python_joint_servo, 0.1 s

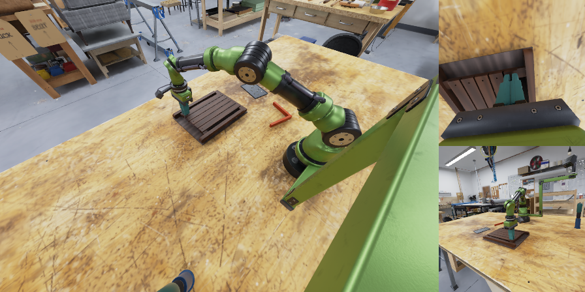R joints -30 59 -22 55 -4 81 77, 540 191 50, 1 -1 -100, 100 0 1, 5. Camera 32 450 536, 41 -40 -82, -69 -72 0
arm.servo_j([-0.523, 1.025, -0.389, 0.968, -0.062, 1.421, 1.351])
arm.gripper.move(0.005)

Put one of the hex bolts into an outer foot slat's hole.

arm.gripper.move(0.020)
